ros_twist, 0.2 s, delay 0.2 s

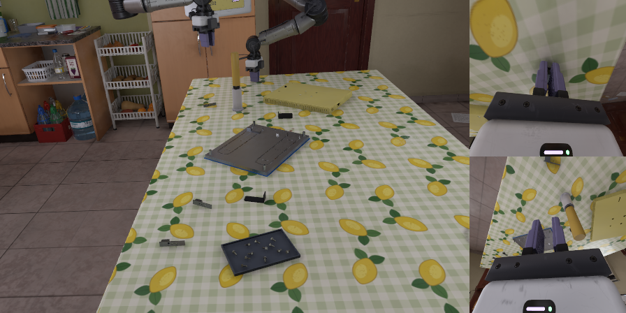R 480 -272 280, 0 0 -100, -32 95 0, 18. L 229 73 15, 0 1 -100, -57 82 1, 7. Base. Camera 1876 -852 571, -80 38 -47, 46 89 -6

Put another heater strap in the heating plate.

right_twist: {linear: {x: 0.000, y: 0.000, z: 0.000}, angular: {x: 0.00, y: 0.00, z: 0.00}}
right_gripper: {position: 0.018}
left_twist: {linear: {x: 0.014, y: 0.002, z: 0.080}, angular: {x: 0.00, y: 0.00, z: 0.00}}
left_gripper: {position: 0.000}
cmd_vel: {linear: {x: 0.000, y: 0.000}, angular: {z: 0.00}}
